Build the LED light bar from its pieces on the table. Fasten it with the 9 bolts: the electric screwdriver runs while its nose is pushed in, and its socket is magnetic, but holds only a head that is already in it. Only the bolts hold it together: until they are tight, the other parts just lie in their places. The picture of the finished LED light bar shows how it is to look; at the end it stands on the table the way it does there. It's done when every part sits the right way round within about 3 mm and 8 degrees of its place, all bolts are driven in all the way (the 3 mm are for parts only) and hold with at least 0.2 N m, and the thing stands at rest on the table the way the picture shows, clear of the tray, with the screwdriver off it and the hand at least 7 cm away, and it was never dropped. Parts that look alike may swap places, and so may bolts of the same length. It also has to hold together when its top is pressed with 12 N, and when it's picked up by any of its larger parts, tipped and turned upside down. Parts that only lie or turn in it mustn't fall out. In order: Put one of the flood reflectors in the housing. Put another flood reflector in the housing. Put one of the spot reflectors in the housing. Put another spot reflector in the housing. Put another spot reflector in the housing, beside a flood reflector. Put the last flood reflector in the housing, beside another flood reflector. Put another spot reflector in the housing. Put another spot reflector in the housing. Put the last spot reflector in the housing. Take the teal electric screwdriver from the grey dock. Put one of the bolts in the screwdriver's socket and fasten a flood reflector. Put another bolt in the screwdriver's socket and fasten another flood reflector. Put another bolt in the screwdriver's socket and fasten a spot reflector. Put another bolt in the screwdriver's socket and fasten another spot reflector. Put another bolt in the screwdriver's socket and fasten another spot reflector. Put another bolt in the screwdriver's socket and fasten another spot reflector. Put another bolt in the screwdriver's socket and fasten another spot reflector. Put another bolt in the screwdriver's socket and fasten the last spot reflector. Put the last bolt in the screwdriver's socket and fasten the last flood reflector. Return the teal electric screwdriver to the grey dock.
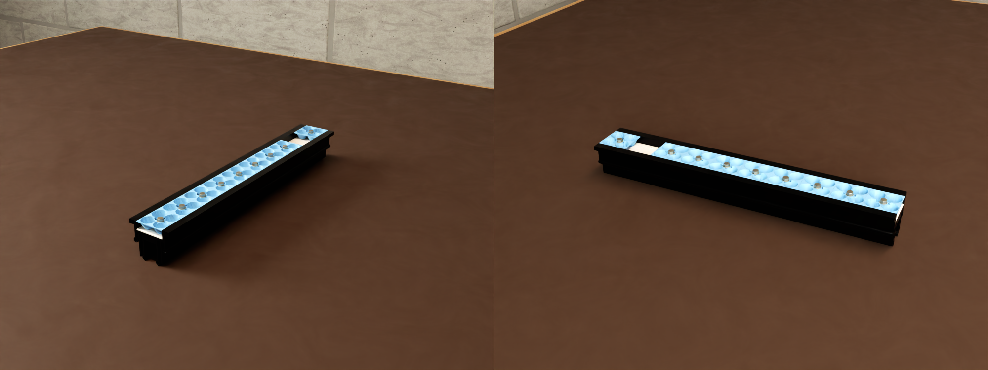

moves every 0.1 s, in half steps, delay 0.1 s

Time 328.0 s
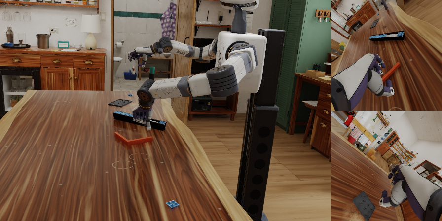C516 R458576759454588512411454493026t516519606i517576607m506544574r490540566l479539560e566562806 L486623602506600501534499406026t516481607i517424607m506456574r490460566l479461559e554552535

L520504387498462501500
L520502390498464501500
L520496390498464501500
L518496391498462501500
L517498392498462501500
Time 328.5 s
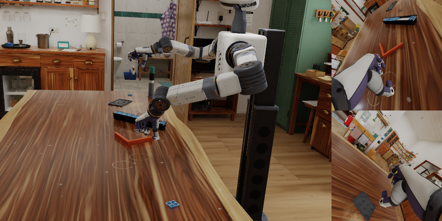C516 R458576759454588512411454493026t516519606i517576607m506544574r490540566l479539560e566562806 L491623573504600503563499422026t516481607i517424607m506456574r490460566l479461559e575547528

L514502392498464501500
L511504391498464501500
L511504391500462500500
L515502391500462500500
L519500388497462500500
